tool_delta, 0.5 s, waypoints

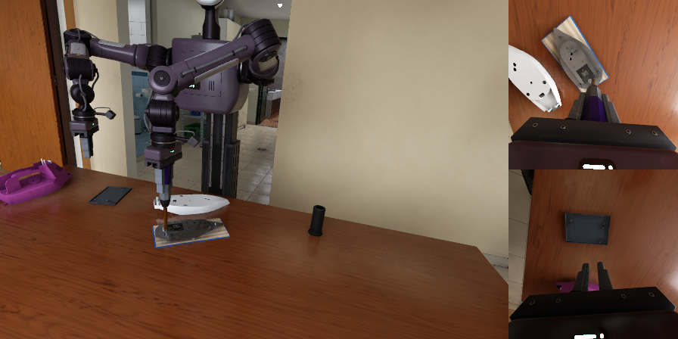R -564 322 973, 0 100 0, 16 0 -99, 15. L -227 326 744, 0 100 0, -28 0 -96, 29. Base. Camera 493, 3 32 95, 100 -8 0

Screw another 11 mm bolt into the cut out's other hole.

R500500500500500500500 L501499502500500500471 B500500500
